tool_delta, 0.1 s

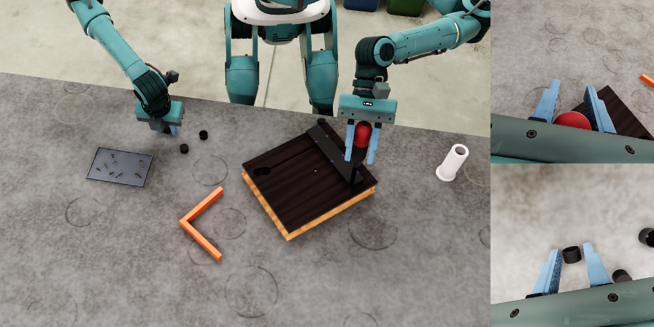R -202 1054 784, 3 98 18, 99 0 -17, 30. L 235 840 557, -12 64 -76, -97 9 22, 34. Base. Camera 1830, 0 84 54, 100 0 0

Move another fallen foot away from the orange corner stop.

R500500500 L499500503500499501476 B500500500
